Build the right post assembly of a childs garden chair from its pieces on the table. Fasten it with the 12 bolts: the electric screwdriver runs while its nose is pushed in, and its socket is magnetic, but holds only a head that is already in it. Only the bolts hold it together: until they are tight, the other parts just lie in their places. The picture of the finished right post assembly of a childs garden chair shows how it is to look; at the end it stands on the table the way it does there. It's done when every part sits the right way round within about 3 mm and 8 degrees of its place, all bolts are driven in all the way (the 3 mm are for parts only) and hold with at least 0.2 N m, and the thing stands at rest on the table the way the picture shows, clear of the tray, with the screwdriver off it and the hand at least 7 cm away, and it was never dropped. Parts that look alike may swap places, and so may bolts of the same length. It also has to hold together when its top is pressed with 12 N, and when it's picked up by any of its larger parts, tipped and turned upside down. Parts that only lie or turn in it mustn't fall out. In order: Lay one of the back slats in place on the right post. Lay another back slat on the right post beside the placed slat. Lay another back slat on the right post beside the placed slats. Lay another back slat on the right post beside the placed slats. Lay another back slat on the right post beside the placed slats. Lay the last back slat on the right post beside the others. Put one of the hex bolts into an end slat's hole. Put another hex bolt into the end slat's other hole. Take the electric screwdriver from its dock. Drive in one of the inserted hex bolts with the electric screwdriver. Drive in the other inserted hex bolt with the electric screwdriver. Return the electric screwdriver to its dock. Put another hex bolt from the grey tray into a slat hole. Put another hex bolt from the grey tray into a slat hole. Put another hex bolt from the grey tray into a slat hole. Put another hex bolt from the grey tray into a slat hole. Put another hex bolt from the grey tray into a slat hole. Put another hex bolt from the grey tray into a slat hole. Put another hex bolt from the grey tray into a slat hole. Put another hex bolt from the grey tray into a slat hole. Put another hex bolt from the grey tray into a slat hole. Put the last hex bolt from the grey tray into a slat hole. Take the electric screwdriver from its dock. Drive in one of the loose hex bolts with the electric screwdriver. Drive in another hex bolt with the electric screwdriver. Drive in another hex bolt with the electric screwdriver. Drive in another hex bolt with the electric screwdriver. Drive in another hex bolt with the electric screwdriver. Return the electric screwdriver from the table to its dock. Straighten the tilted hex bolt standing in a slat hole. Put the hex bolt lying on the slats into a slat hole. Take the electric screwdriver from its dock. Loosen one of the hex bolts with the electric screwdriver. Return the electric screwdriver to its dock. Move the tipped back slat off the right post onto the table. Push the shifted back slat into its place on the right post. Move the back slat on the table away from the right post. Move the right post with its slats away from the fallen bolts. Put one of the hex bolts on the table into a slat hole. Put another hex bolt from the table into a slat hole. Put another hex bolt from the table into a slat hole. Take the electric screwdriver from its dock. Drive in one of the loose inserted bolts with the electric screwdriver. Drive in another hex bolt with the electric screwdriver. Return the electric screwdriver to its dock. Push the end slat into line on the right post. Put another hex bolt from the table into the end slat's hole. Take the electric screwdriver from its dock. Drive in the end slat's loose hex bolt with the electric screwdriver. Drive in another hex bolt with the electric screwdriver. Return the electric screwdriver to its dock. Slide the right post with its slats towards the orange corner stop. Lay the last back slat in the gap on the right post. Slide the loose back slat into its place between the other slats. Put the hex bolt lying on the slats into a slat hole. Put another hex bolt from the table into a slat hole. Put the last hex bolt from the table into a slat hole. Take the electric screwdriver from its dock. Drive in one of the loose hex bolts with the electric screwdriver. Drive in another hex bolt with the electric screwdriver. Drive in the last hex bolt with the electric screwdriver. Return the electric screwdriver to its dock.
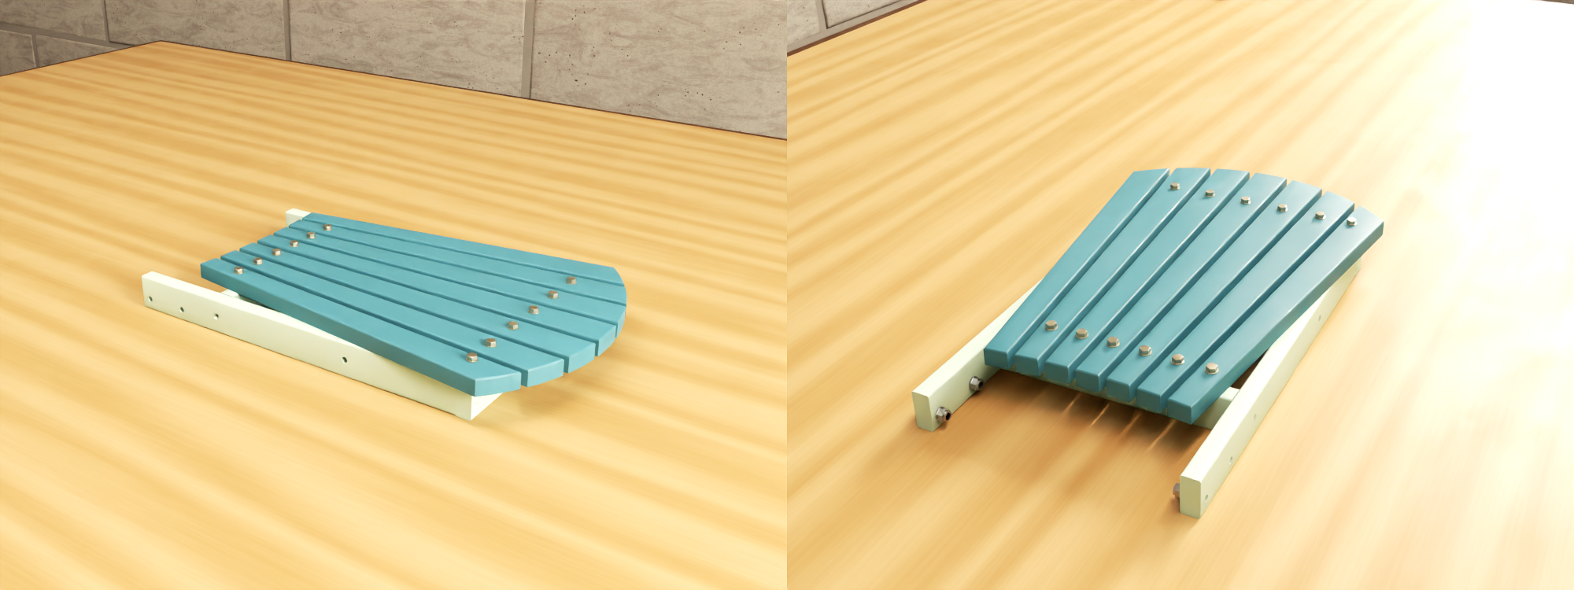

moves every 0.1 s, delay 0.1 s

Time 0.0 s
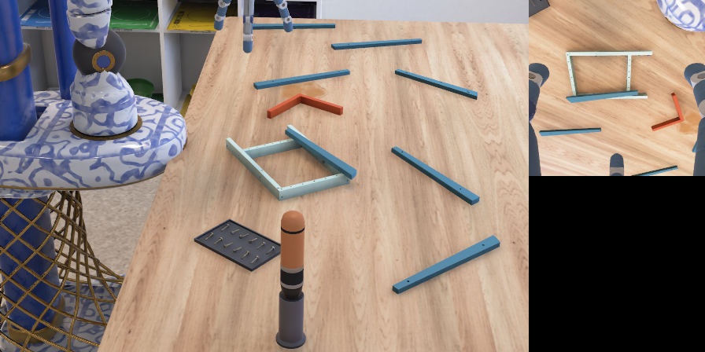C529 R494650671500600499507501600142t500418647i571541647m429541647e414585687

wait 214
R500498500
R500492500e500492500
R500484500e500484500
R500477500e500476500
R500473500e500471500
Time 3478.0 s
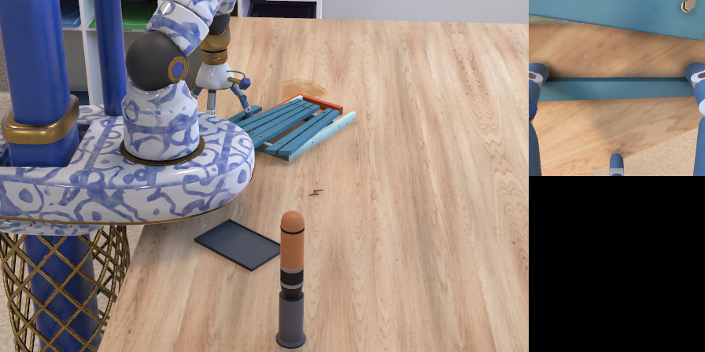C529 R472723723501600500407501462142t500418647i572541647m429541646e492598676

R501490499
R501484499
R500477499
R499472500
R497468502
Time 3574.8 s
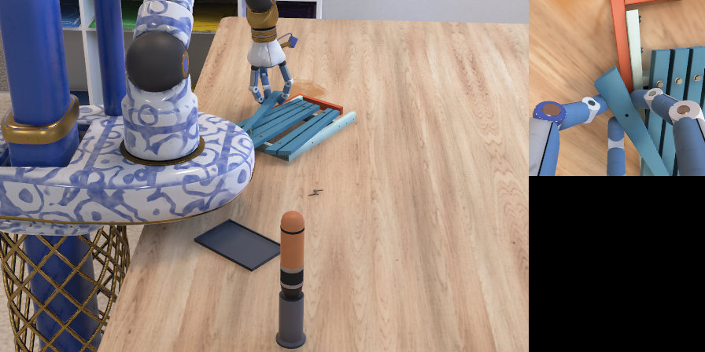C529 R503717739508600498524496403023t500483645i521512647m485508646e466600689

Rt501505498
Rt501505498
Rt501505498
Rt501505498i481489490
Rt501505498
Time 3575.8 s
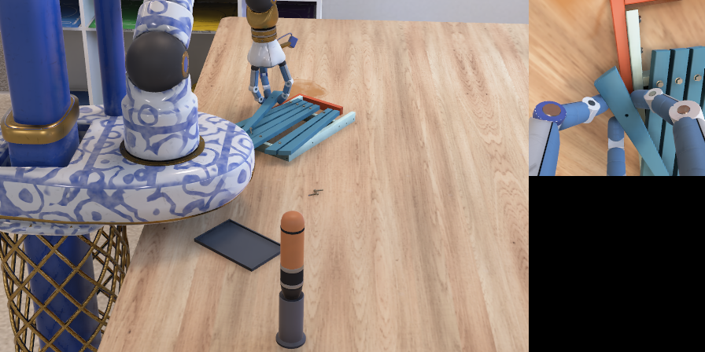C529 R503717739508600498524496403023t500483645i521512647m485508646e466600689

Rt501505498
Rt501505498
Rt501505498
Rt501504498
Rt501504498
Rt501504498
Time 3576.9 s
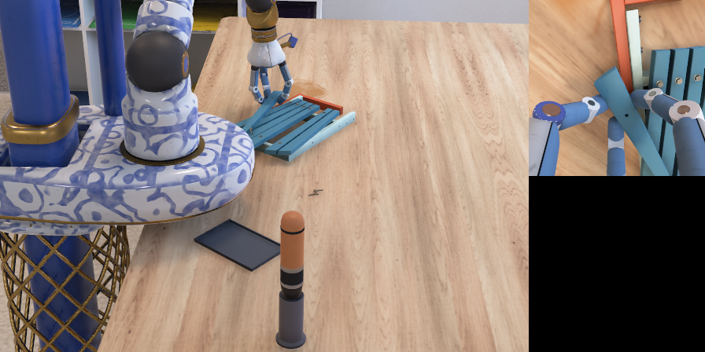C529 R503717739508600498524496403023t500483645i521512647m484508646e466600689

Rt501504498
Rt501504498
Rt501504498
Rt501504498
Rt501504498
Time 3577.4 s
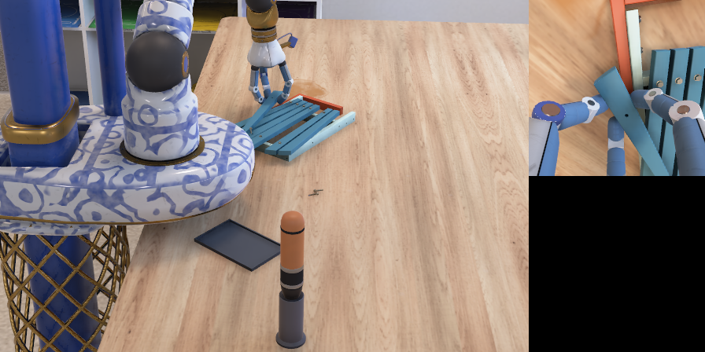C529 R503717739508600498524496403023t500482645i521512647m484508646e466600689

Rt501504498
Rt501504499
Rt501504499
Rt501504498
Rt501505498
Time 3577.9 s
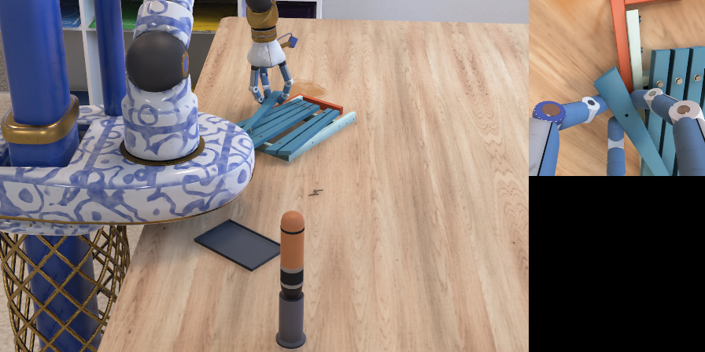C529 R503717739508600498524496403023t500482645i521512647m484508646e466600689

Rt501504498
Rt501504498
Rt501504498
Rt501504498
Rt501504498
Rt501504499
Rt501504499
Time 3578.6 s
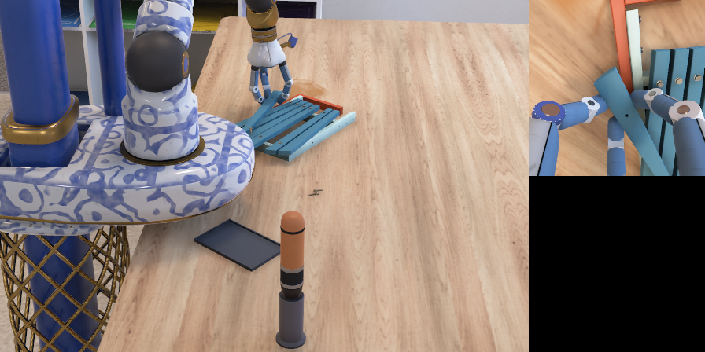C529 R503717739508600498524496403023t500482645i521512647m485508646e466600689

Rt501504498
Rt501504498
Rt501504498
Rt501504498
Rt501504498
Rt501504498
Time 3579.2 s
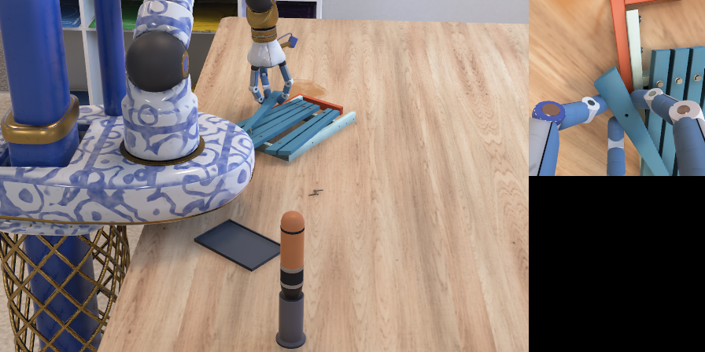C529 R503717739508600498524496403023t500482645i521512647m485508646e466600689

Rt501504499
Rt501504499
Rt501504498
Rt501504498
Rt501504498
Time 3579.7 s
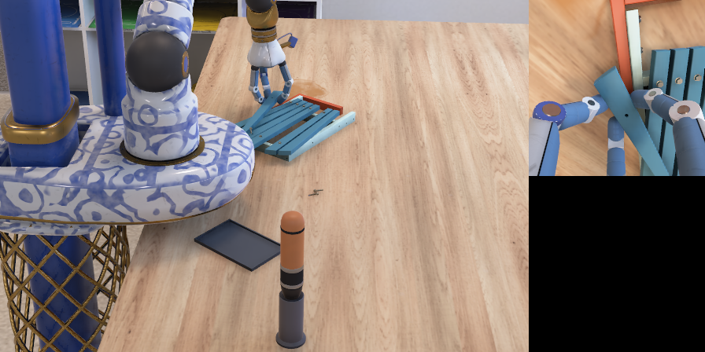C529 R503717739508600498524496403023t500482645i521512647m485508646e466600689

Rt501504498
Rt501504498
Rt501504498
Rt501504499
Rt501504499
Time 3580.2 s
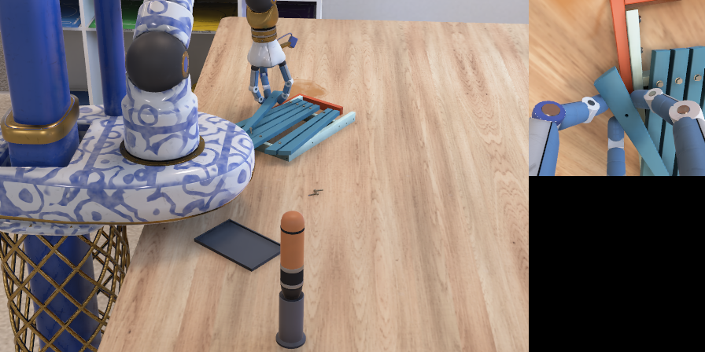C529 R503717739508600498524496403023t500482645i521512647m485508646e466600689

Rt501504498
Rt501504498
Rt501504498
Rt501504498
Rt501504498
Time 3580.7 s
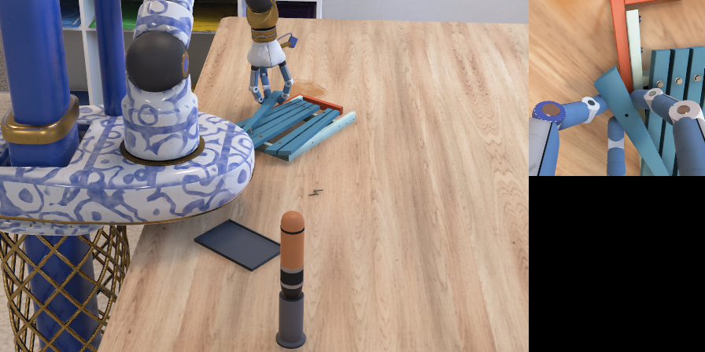C529 R503717739508600498524496403023t500482645i521512647m485508646e466600689

Rt501504498
Rt501504499
Rt501504499
Rt501504498
Rt501504498
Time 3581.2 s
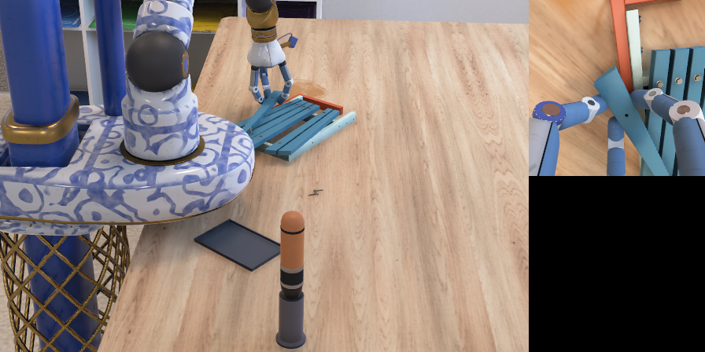C529 R503717739508600498524496403023t500482645i521512647m485508646e466600689

Rt501504498
Rt501504498
Rt501504498
Rt501504498
Rt501504499
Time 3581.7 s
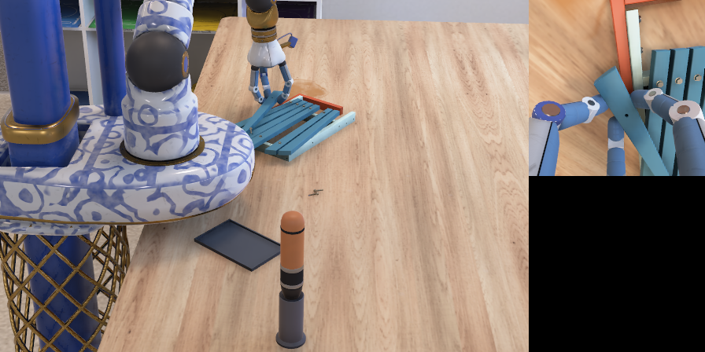C529 R503717739508600498524496403023t500482645i521512647m485508646e466600689

Rt501504499
Rt501504498
Rt501504498
Rt501504498
Rt501504498
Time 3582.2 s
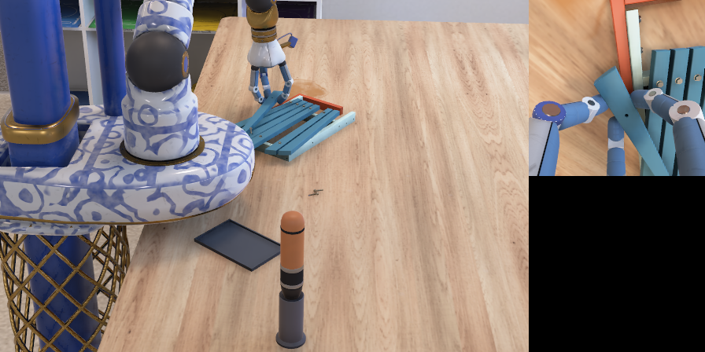C529 R503717739508600498524496403023t500483645i521512647m485508646e466600689

Rt501504498
R500500500500500499500t501504498
R499499500499499497500t501504499
R498499500498499495500t501504499
R498500500498500493500t501504498
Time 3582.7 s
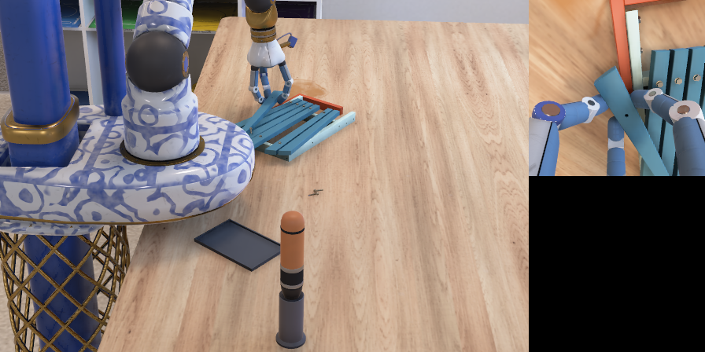C529 R503716739511599498524495403023t500482645i521512647m484508646e464600690

R498500500498500492500t501504498
R497499501498499492500t501504498
R497499501498499493500t501504498
R498500501497499493500t501504498
R497500501497499493500t501504498
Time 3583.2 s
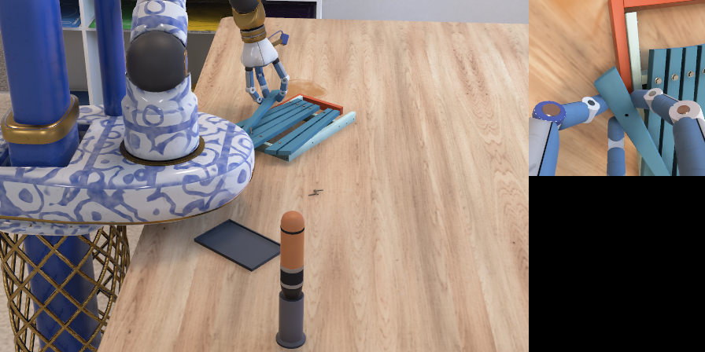C529 R502716740524597495524489404023t500483645i521512647m485508646e455602692

R497499501498499493500t501504498
R498499500499500494500t501504498
R499500500499500495500t501504498
R499499500499500496500t501504499
R499499500t501504499
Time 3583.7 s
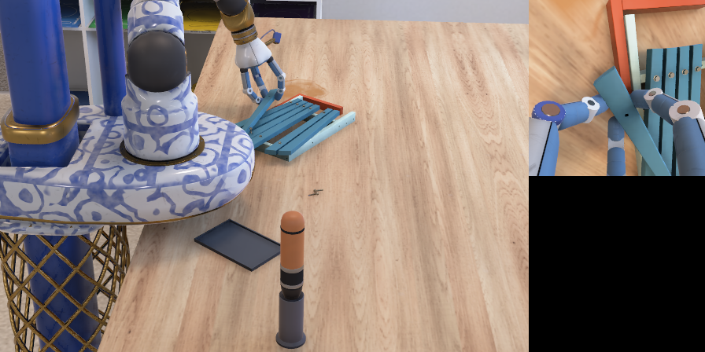C529 R502716740533594493523484404023t500482645i521512647m485508646e448604693

Rt501504499
Rt501505498m511502496
Rt501505498
Rt501504498
Rt501504498
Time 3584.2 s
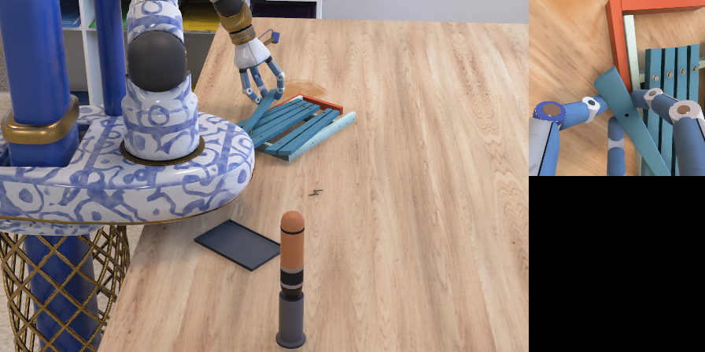C529 R502716740535593492523484404023t500483645i521511647m485508646e447604693

Rt501504498
Rt501504498
Rt501504498
Rt501504498
Rt501504498
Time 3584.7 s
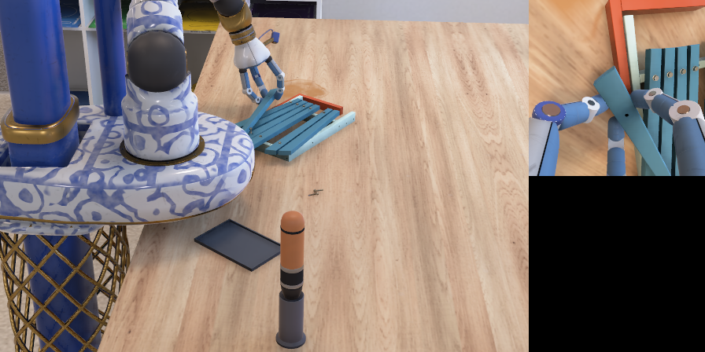C529 R502716740535593492523484404023t500482645i521511647m485508646e447604693

Rt501504499
Rt501504499
Rt501504499
Rt501505498
Rt501505498
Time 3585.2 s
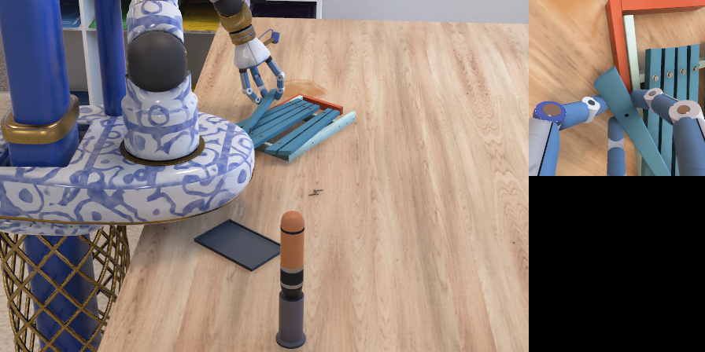C529 R502716740535593492523484404023t500482645i521511647m485508646e447604693

Rt501505498
Rt501504498i479490490
Rt501504498
Rt501504498
Rt501504498
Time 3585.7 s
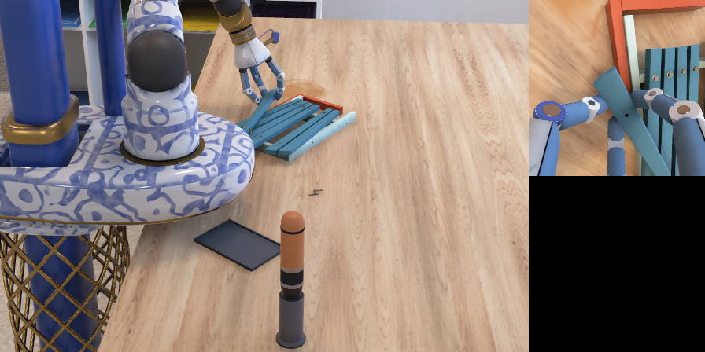C529 R502716740535593492523484404023t500483645i521512647m485508646e447604693

Rt501504498
Rt501504498
Rt501504498
Rt501504498
Rt501504499
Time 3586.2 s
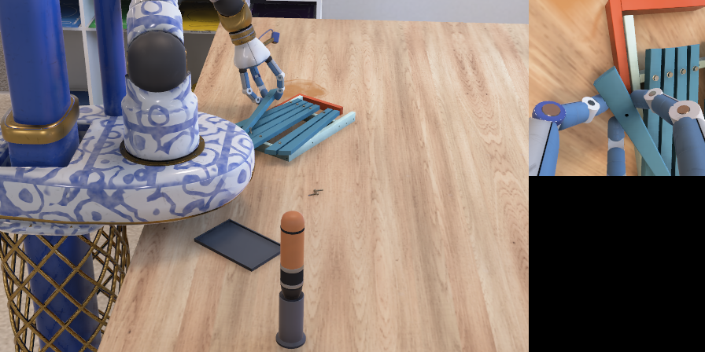C529 R502716740535593492523484404023t500483645i521512647m485508646e447604693

Rt501504499
Rt501505498
Rt501505498
Rt501505498
Rt501504498
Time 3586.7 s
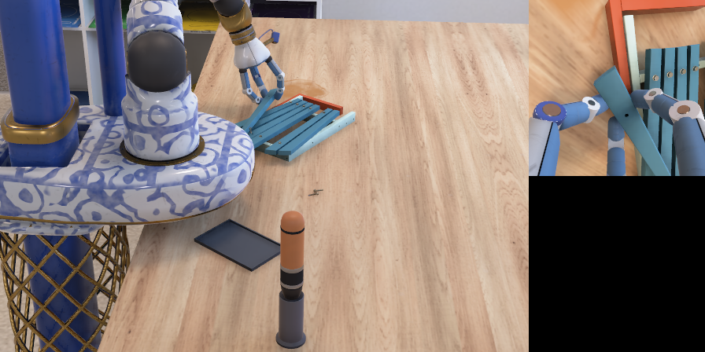C529 R502716740535593492523484404023t500483645i521512647m485508646e447604693

Rt501504498
Rt501504498
Rt501504498
Rt501504498
Rt501504498
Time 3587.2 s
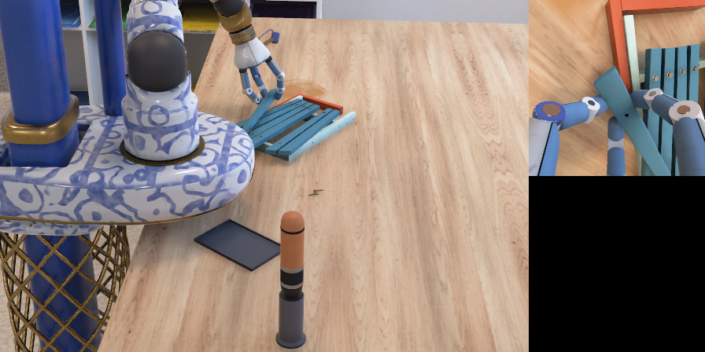C529 R502716740535593492523484404023t500483645i521512647m485508646e447604693

Rt501504499
Rt501504499
Rt501505498
Rt501505498
Rt501505498
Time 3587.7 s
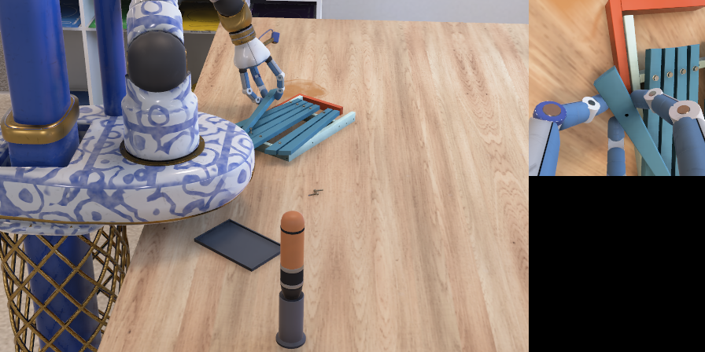C529 R502716740535593492523484404023t500483645i521512647m485508646e447604693

Rt501504498
Rt501504498
Rt501504498
Rt501504498
Rt501504498
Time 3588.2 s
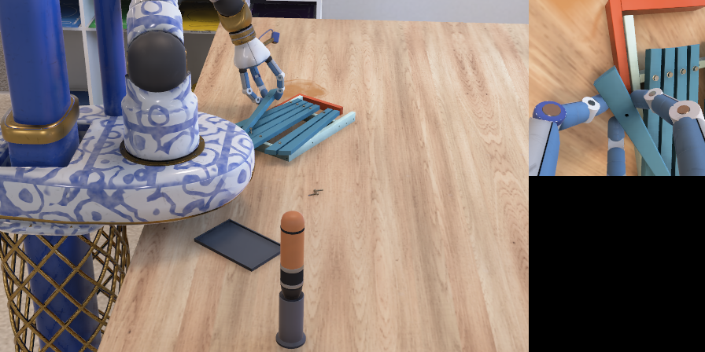C529 R502716740535593492523484404023t500483645i521512647m485508646e447604693

Rt501504498
Rt501504498
Rt501504499
Rt501504499
Rt501505498
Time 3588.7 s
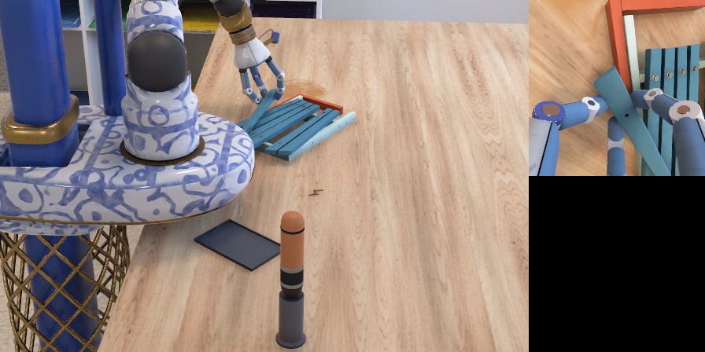C529 R502716740535593492523484404023t500483645i521512647m485508646e447604693

Rt501505498
Rt501505498
Rt501504498
Rt501504498
Rt501504498
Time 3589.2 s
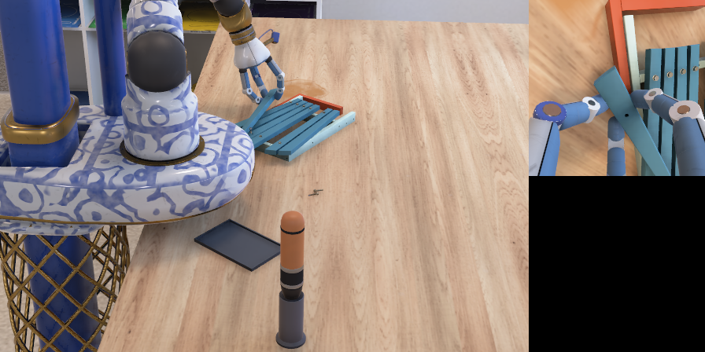C529 R502716740535593492523484404023t500483645i521512647m485508646e447604693

Rt501504498
Rt501504498
Rt501504498
Rt501504498
Rt501504499
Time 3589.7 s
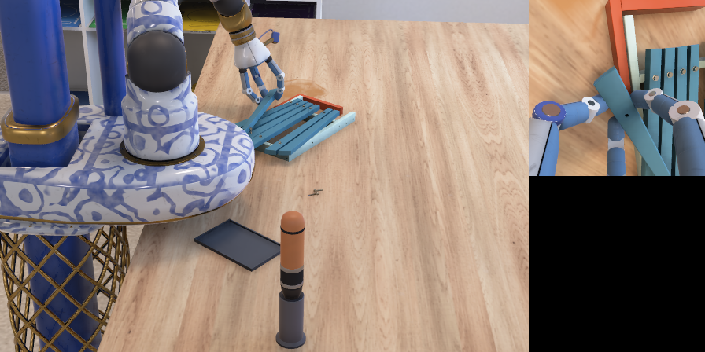C529 R502716740535593492523484404023t500483645i521512647m485508646e447604693

Rt501504499
Rt501505498
Rt501505498
Rt501505498
Rt501504498
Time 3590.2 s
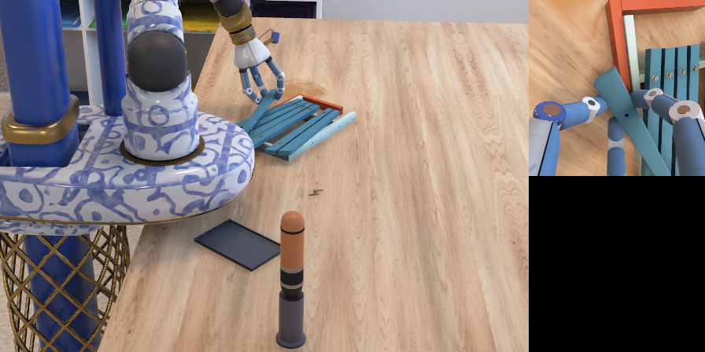C529 R502716740535593492523484404023t500483645i521512647m485508646e447604693

R499500500500499500500t501504498
R498500500500498500500t501504498
R498500501500498500500t501504498
R498499501500498500500t501504498
R498499501t501504498
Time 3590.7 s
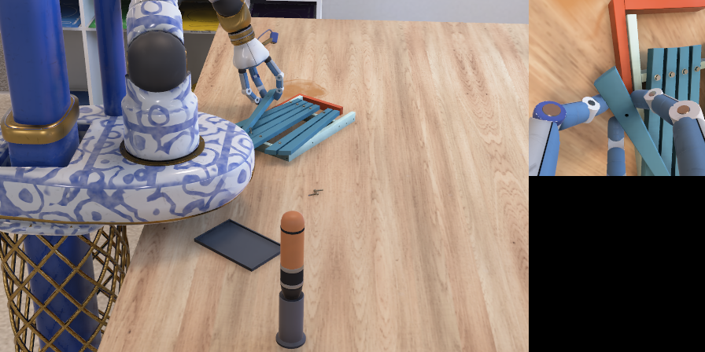C529 R501716740535593493525484405023t500483645i521512647m485508646e447604693

R498500500500499500500t501504498
R498500500500498500500t501504499
R498500500t501504499
R497499500t501505498
R497499500500499500500t501505498i480489490
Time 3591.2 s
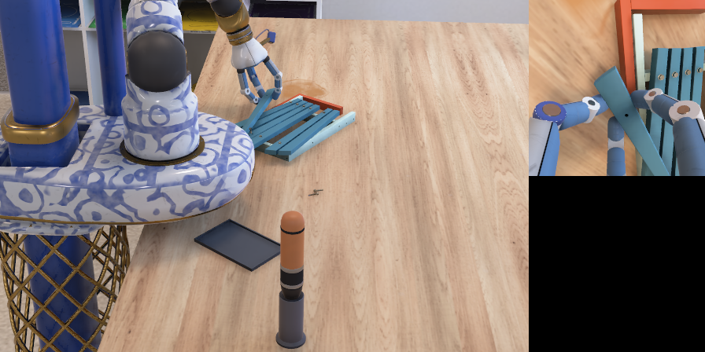C529 R500716740535593494527484405023t500483645i521512647m485508646e446604692

R498499501500498500500t501504498
R498500501500498500500t501504498
R498500500t501504498
R498500500500499500500t501504498
R498500500500498500500t501504498
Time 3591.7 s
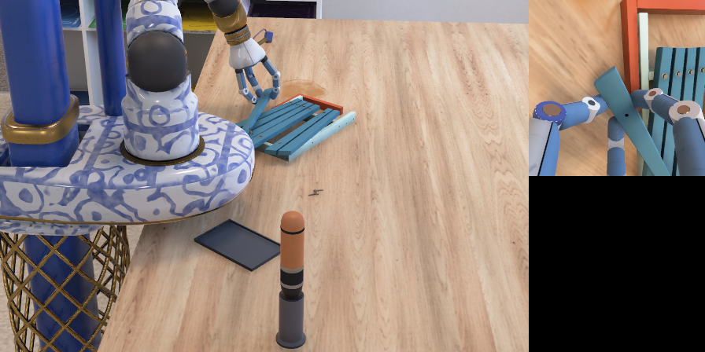C529 R499716740535593495530484406023t500483645i521512647m485508646e446603692

R498500500t501504498
R498499500500498500500t501505498
R498499501t501505499
R497500501500499500500t501504499
R497500500500499500500t501504498
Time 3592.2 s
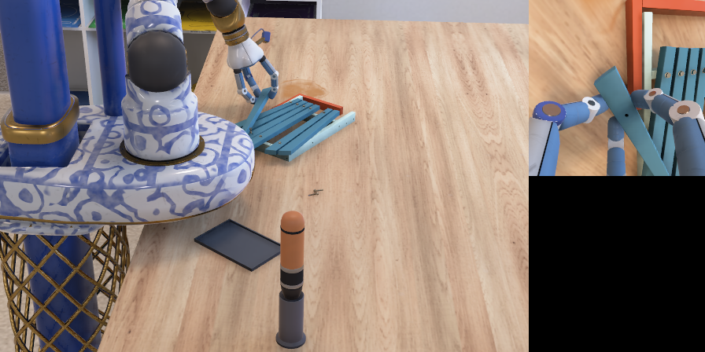C529 R498716741536593496532483407023t500483645i521512647m485508646e445603692

R498500500500498500500t501504498
R498499500t501504498
R498500500500499500500t501504498
R498500500500499500500t501504498
R498500500500498500500t501504498m511502497
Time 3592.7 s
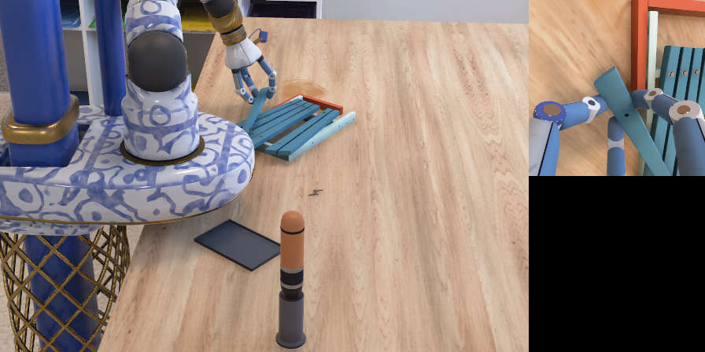C529 R497716741536593497535484408023t500483645i521512647m485508645e444603692

R497499500t501505498
R497499500500498500500t501505498
R498499500t501504498
R498500500t501504498m511502496
R498500500500499500500t501504498
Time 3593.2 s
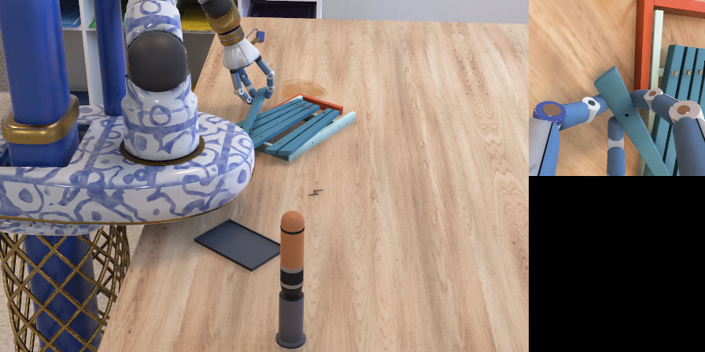C529 R495716741536593498537483409023t500483645i521512647m485507646e444602691

R498499500500498500500t501504498
R498499500500498500500t501505498
R498500500500498500500t501505498
R498500501t501504498
Rt501504498
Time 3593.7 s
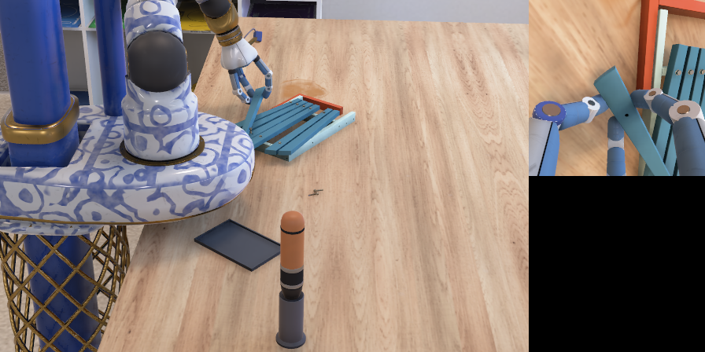C529 R494716741536593498539483410023t500483645i521512647m485507646e443602691

Rt501504498
Rt501504498
Rt501504498
Rt501504498
Rt501504498
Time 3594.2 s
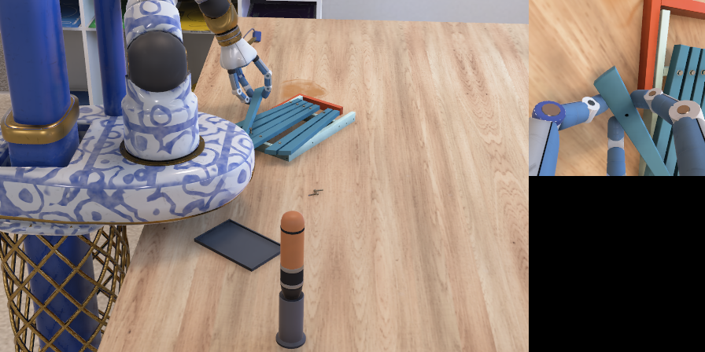C529 R494716741536593498540483410023t500483645i521512647m485507646e443602691

Rt501504499
Rt501504499
Rt501504498
Rt501505498
Rt501504498
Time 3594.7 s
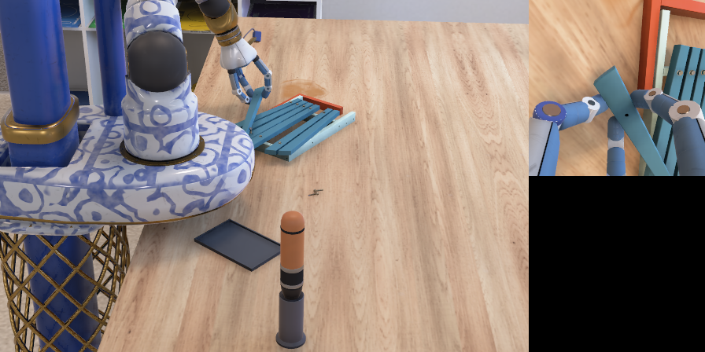C529 R494716741536593499540483410023t500483645i521512647m485507646e443602691

Rt501504498
Rt501504498
Rt501504498
Rt501504498
Rt501504498
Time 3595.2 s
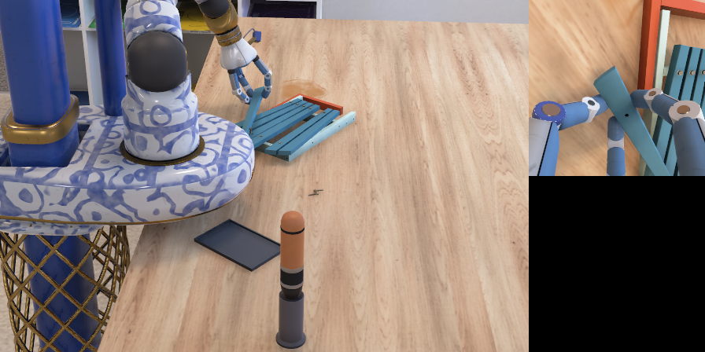C529 R494716741536593498540483410023t500483645i521512647m485507646e443602691

Rt501504498
Rt501504499
Rt501504499
Rt501504498
Rt501505498
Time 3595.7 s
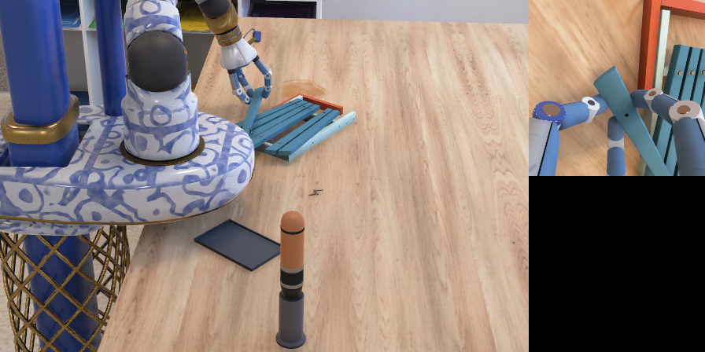C529 R494716741536593499540483410023t500483645i521512647m485507646e443602691

Rt501504498
Rt501504498
Rt501504498
Rt501504498
Rt501504498
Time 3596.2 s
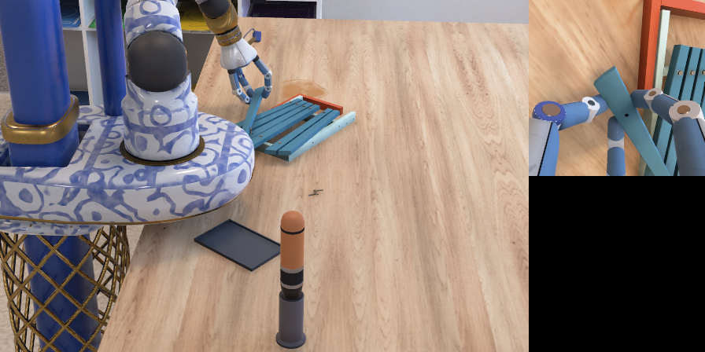C529 R494716741536593498540483410023t500483645i521512647m485507646e443602691

Rt501504498
Rt501504499
Rt501504499
Rt501504498
Rt501504498
Rt501504498
